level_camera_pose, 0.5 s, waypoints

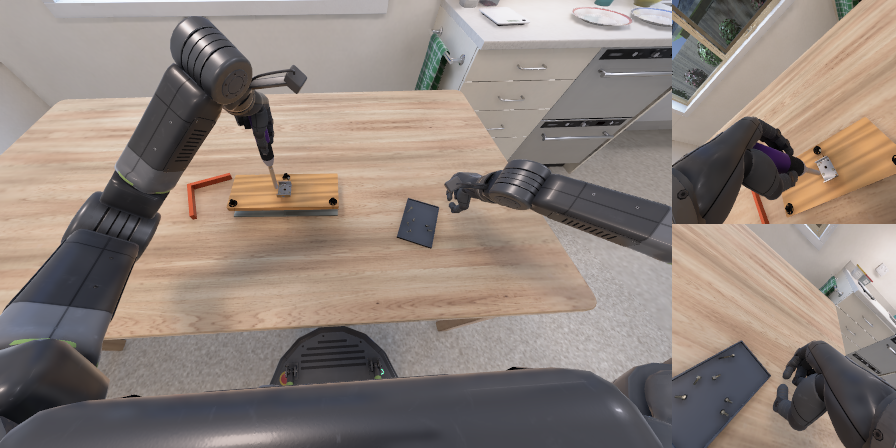R 318 500 380, -1 100 0, 5 0 100, 1, tips 18 35 107, 18 59 107, 6 43 74, -10 40 66, -22 39 59. L -158 335 429, -4 100 -3, 8 -2 -100, 22, tips 15 -24 124, 24 -59 125, 6 -62 125, -11 -43 57, -22 -42 51. Base. Head -3 53. Camera 557, 0 85 53, 100 0 0
R579625345499600500505500600001t500500500i500500500m500500500r500500500l500500500 L461584357496600497508498400022t500500500i500500500m500500500r500500500l500500500 B500500500 E500500

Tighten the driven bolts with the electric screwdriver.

Ri500500501 L462585356496600497508498400007t501474491i498508497m499512495r500500499
